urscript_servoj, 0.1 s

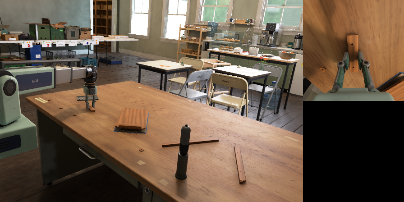R joints -31 83 131 142 0 -83 137, 672 381 26, 1 0 -100, 96 -26 1, 24. Torso joints 610. Base. Camera -144 -962 578, 68 67 -31, 71 -70 6
servoj([-0.5476, 1.4533, 0.131, 0.142, -0.0014, -1.4517, 2.3868])
rq_move(191)
set_torso([0.610])
set_base([0.000, 0.000, 0.0000])

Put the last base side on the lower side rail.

servoj([-0.5141, 1.4730, 0.133, 0.144, -0.0007, -1.4711, 2.2639])
rq_move(254)
